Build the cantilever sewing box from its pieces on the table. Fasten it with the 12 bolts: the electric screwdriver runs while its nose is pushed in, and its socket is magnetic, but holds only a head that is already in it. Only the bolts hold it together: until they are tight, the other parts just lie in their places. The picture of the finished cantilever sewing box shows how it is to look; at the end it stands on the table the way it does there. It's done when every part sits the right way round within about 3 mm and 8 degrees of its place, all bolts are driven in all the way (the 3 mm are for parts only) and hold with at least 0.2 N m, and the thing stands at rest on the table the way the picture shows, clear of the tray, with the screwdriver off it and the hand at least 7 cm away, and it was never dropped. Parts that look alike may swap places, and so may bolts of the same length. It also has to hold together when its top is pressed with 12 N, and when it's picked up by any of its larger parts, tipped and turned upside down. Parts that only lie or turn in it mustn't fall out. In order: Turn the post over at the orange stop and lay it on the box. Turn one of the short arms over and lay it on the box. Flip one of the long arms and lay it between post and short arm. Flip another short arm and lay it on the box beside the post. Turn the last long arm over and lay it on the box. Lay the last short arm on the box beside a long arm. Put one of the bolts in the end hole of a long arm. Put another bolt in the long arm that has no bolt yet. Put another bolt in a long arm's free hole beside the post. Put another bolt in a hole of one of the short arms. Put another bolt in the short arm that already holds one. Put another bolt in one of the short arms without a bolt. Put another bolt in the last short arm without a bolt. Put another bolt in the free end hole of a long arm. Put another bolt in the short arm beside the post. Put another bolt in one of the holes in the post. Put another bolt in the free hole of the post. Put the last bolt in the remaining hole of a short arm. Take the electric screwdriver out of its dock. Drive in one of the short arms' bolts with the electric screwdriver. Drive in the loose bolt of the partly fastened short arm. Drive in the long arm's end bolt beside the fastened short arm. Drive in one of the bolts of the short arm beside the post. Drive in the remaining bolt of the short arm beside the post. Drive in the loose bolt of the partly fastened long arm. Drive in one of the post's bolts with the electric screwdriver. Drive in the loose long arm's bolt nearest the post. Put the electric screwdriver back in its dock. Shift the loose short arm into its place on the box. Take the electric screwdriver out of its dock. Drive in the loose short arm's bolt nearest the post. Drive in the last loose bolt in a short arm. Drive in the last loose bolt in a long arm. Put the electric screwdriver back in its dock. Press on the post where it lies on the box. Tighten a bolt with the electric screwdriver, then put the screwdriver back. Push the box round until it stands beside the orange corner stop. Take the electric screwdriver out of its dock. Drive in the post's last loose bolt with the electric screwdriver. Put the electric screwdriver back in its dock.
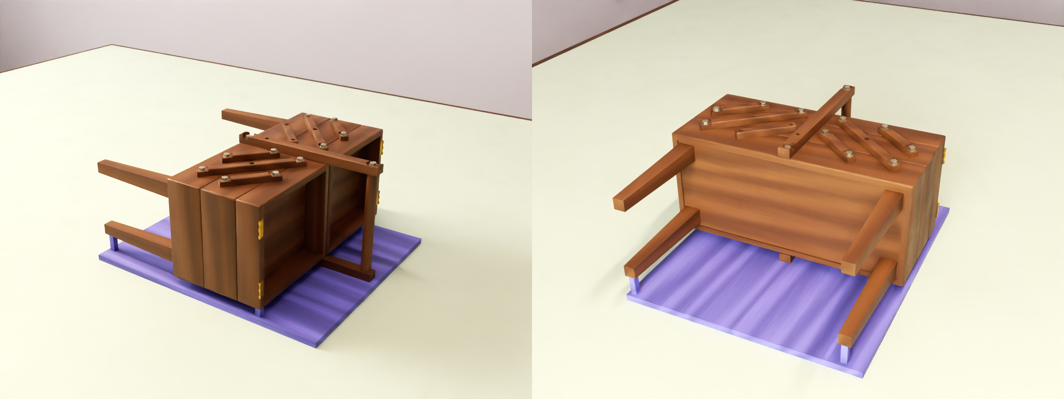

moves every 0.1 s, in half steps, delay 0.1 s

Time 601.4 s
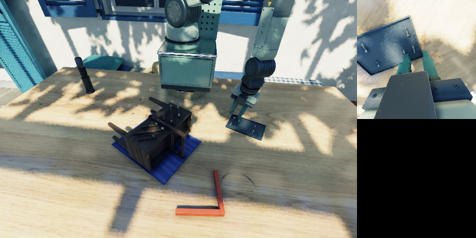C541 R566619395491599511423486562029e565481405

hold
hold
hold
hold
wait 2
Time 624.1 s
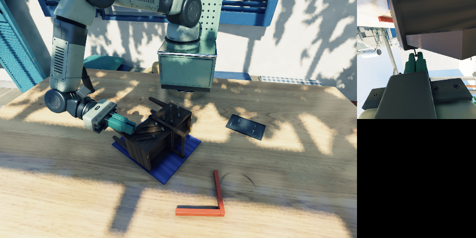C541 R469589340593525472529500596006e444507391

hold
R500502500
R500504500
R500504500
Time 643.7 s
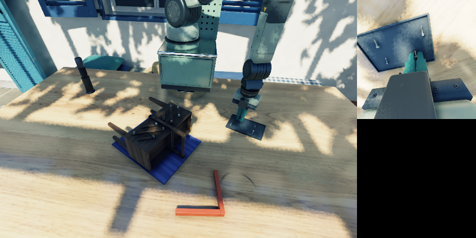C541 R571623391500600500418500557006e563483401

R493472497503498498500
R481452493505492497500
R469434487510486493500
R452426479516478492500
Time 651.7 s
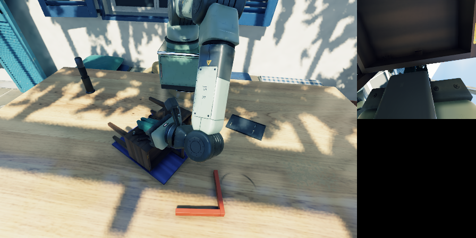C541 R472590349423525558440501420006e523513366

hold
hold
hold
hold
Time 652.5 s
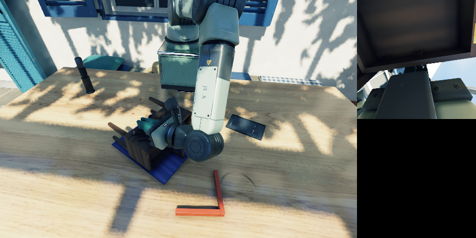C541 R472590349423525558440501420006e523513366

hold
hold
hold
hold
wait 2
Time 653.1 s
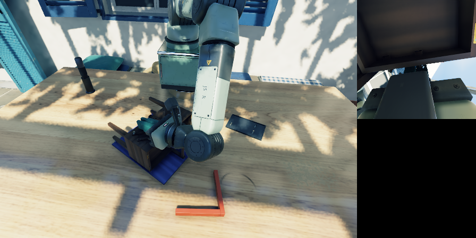C541 R472590349423525558440501420006e523513366

hold
hold
hold
hold
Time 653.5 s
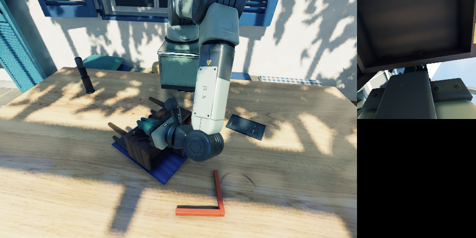C541 R472590349423525558440501420006e523513366

hold
hold
hold
hold
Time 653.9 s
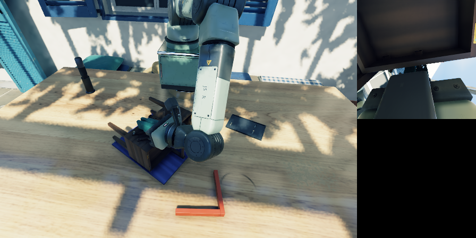C541 R472590349423525558440501420006e523513366

hold
hold
hold
hold
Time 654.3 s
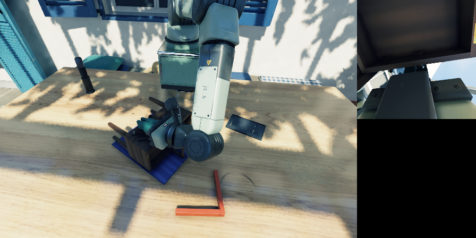C541 R472590349423525558440501420006e523513366

hold
hold
hold
hold
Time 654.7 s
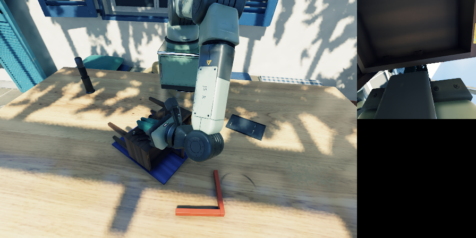C541 R472590349423525558440501420006e523513366

hold
hold
hold
hold
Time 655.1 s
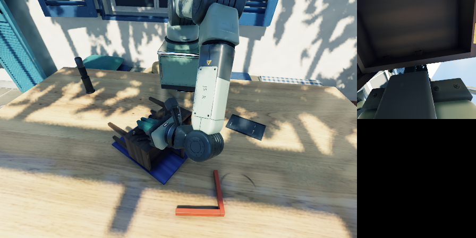C541 R472590349423525558440501420006e523513366

hold
hold
hold
hold
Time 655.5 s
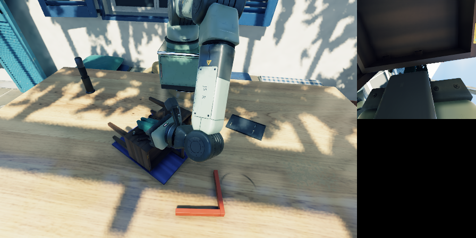C541 R472590349423525558440501420006e523513366

hold
hold
hold
hold
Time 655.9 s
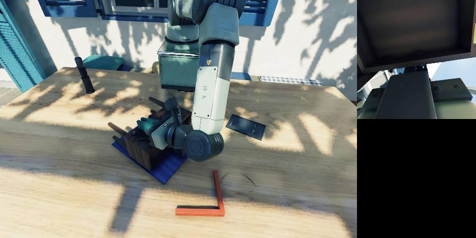C541 R472590349423525558440501420006e523513366

hold
hold
hold
hold
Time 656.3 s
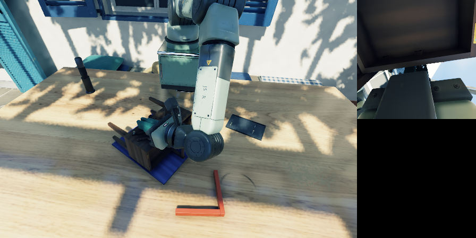C541 R472590349423525558440501420006e523513366

hold
hold
hold
hold
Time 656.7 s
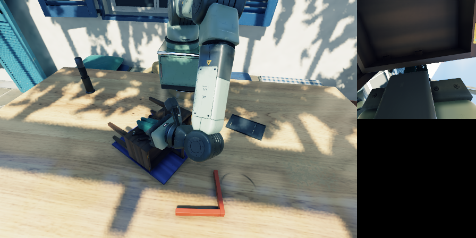C541 R472590349423525558440501420006e523513366

hold
hold
hold
hold
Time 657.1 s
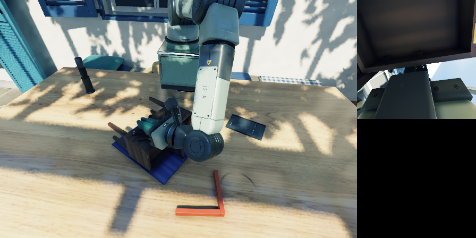C541 R472590349423525558440501420006e523513366

hold
hold
hold
hold
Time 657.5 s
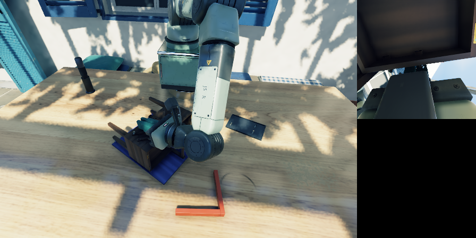C541 R472590349423525558440501420006e523513366

hold
hold
hold
hold
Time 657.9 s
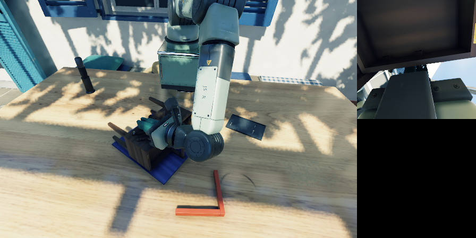C541 R472590349423525558440501420006e523513366

R502500499500500500514
R502500499500500500504
hold
hold
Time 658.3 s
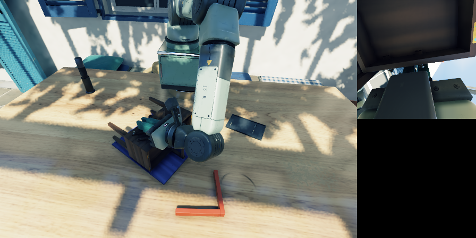C541 R472590348423525558440501420010e523513366

hold
R498498501
R498494501
R500490500
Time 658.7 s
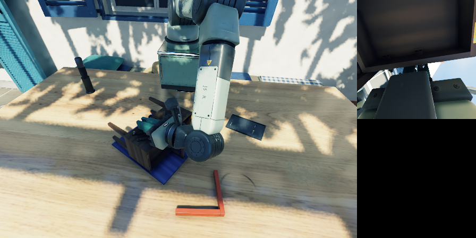C541 R472590349423525558440501420010e523513366

R502488499
R508484502499502498500
R517482503497506495505
R540478509491516490500
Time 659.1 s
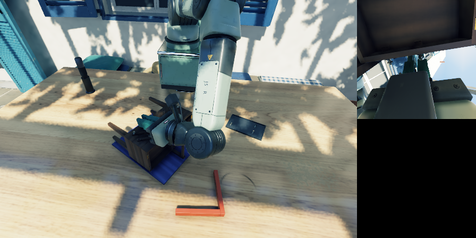C541 R473587349424526559439501421010e523511367

R566474516484528484504
R589478522478536479500
R604488526474542476500
R613502528470546477500
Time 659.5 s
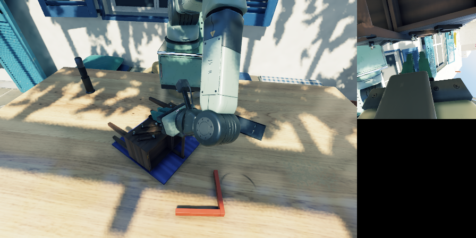C541 R487583352440543568425500434014e523502369

R614512526467546479503
R612518526465546480500
R609524525464544483504
R608530524464544486500
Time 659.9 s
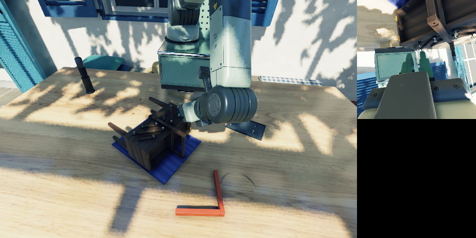C541 R510585358470566569408500461018e522490374

R609534523463544489500
R604536522464544493500
R602540523463542496503
R601542524464540497500e538470532
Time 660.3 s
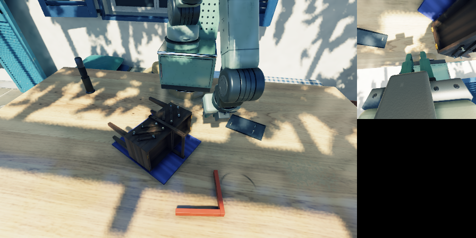C541 R532593363494583555400500490021e525481379

R597542522467540501500
R597542522466540504500
R595544523467538505503
R591544523468536507500
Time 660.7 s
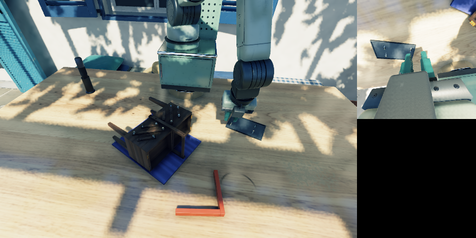C541 R552602368506594534402500519024e534476386

R587546521470534509500
R586548519472534509500
R583550519473532511500
R568546515478528510500
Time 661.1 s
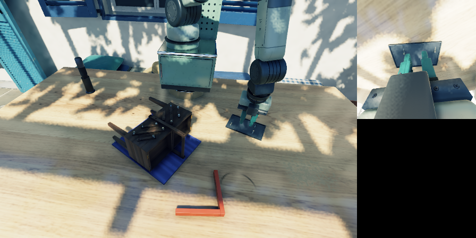C541 R570611372506599512409500542024e550478393

R557542512482522510505
R536532507487514506500
R521524505492508503500
R508512502
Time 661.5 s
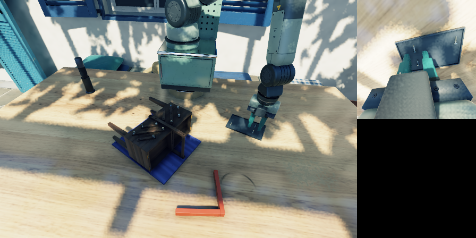C541 R580619374501600500416500555029e566485402

R503504501498500501497
hold
hold
hold
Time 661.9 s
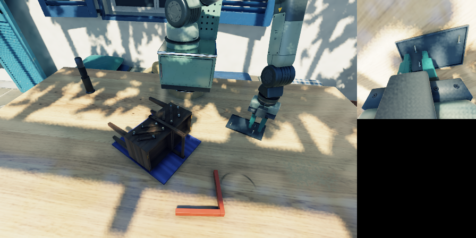C541 R581620375500600499417500555026e568486404

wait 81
R500502500500500500494
hold
R500506500502500499487
R500508500502498499500
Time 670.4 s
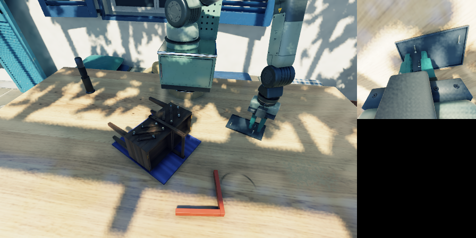C541 R581621375500600499416500555015e568486403

R500512500500498500500
R500510500
R500508500
R500506500
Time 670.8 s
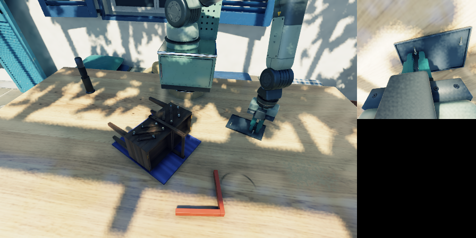C541 R581623375500600500416500554013e568488402

R500506500
hold
hold
R499500498500500500487
hold
